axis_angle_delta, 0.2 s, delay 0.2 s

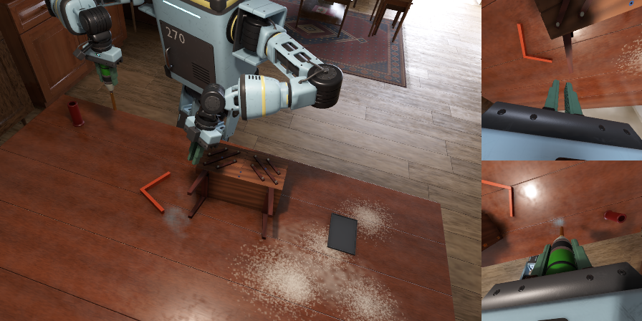R 374 -94 322, -1 -1 -100, 31 -95 0, 37. L 406 329 252, 34 -5 -94, 17 98 1, 12. Base. Camera 936 823 1019, -59 -36 -73, -60 79 9

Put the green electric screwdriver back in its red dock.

right position: 1.3 -6.4 0.2; rotation: 0.00 0.00 -1.00 21.2; gripper: 0.0
left position: 0.0 -0.1 0.0
base: 0.0 0.0 0.0
